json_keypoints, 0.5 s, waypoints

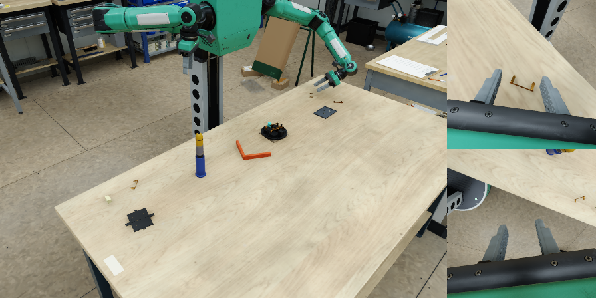R 329 -486 408, -8 -6 -99, 54 -84 1, 42. L 408 398 60, -55 -63 -55, -75 66 1, 59. Base. Camera 1372 -1287 960, -58 56 -59, 69 72 0
{"right": {"points": [339.0, -478.9, 527.5, 312.3, -460.2, 407.9, 346.1, -512.7, 408.4]}, "left": {"points": [474.1, 473.0, 126.9, 378.3, 423.9, 60.7, 438.2, 371.9, 60.2]}, "base": [0.0, 0.0, 0.000]}

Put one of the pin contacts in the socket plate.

{"right": {"points": [338.9, -479.2, 527.5, 312.2, -460.3, 407.9, 346.0, -512.8, 408.4]}, "left": {"points": [480.5, 456.7, 93.7, 371.8, 424.1, 38.6, 418.0, 362.0, 38.6]}}
